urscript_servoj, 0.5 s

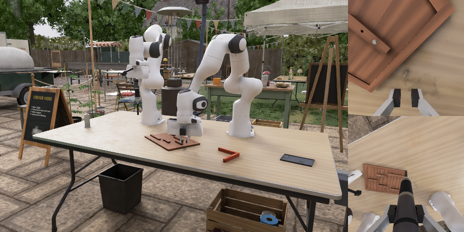R joints -4 -26 24 140 11 64 35, 449 -202 356, 2 0 -100, -37 -93 -1, 30. L joints 12 23 12 137 -14 21 46, 508 151 56, 0 1 -100, -19 98 1, 17. Camera 1811 738 511, -87 -44 -21, -45 89 0
servoj([-0.0681, -0.4562, 0.4145, 2.4374, 0.1956, 1.1189, 0.6069]) # right
rq_move(160) # right
servoj([0.2010, 0.4010, 0.2039, 2.3922, -0.2426, 0.3653, 0.8051]) # left
rq_move(202) # left

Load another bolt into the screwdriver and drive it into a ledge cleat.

servoj([-0.0680, -0.4572, 0.4142, 2.4359, 0.1953, 1.1213, 0.6071]) # right
rq_move(255) # right
servoj([0.0995, 0.4121, 0.2972, 2.3830, -0.3171, 0.3799, 0.3967]) # left
